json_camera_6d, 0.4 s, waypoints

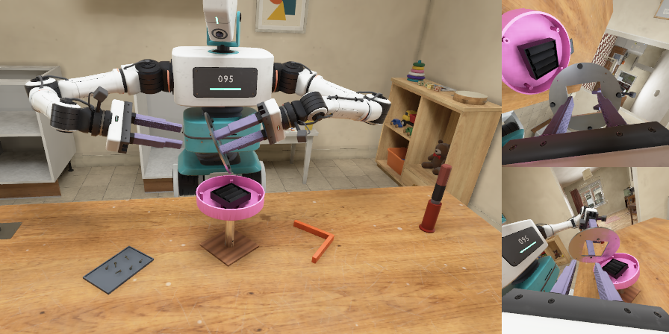R -194 -81 915, 90 14 42, 13 83 -55, 44. L -77 -66 921, -93 36 1, -20 -47 -86, 58. Base. Camera 655, 4 -90 -44
{"right": {"position": [-0.194, -0.081, 0.915], "rotation": [0.418, -0.543, -0.728, 0.127, 0.828, -0.546], "gripper": 0.044}, "left": {"position": [-0.077, -0.066, 0.921], "rotation": [0.308, 0.804, -0.509, -0.195, -0.470, -0.861], "gripper": 0.058}, "base": [0.000, 0.000, 0.000]}

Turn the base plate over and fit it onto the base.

{"right": {"position": [-0.232, -0.069, 0.920], "rotation": [0.422, -0.542, -0.727, 0.129, 0.829, -0.544], "gripper": 0.044}, "left": {"position": [-0.072, -0.045, 0.917], "rotation": [0.456, 0.733, -0.504, -0.402, -0.336, -0.852], "gripper": 0.076}, "base": [0.000, 0.000, 0.000]}
